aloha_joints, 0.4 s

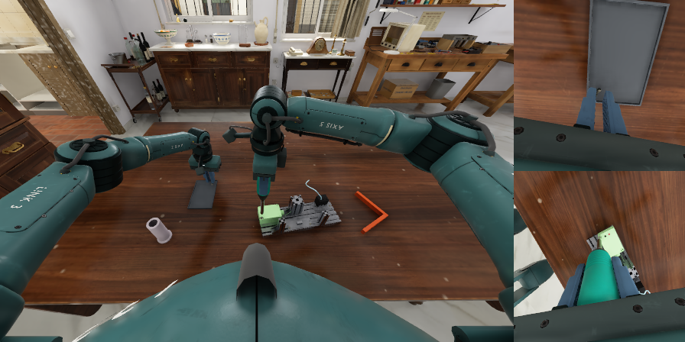R joints 86 20 -82 102 -92 96 -2, 407 -19 240, 0 1 -100, 100 -9 0, 36. L joints 79 18 -108 45 -82 68 -161, 600 198 43, 0 0 -100, 14 99 0, 12. Torso joints 415. Base. Head 0 45. Camera 111 0 585, 71 0 -71, 0 -100 0
[1.374, 0.314, -1.884, 0.780, -1.431, 1.178, -2.812, 0.11, 1.499, 0.342, -1.434, 1.788, -1.608, 1.681, -0.038, 0.33, 0.415, 0.000, 0.000, 0.000, -0.001, 0.787]

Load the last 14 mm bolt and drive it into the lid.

[1.372, 0.313, -1.884, 0.779, -1.431, 1.177, -2.812, 0.11, 1.505, 0.342, -1.428, 1.788, -1.601, 1.687, -0.037, 0.00, 0.415, 0.000, 0.000, 0.000, 0.000, 0.787]
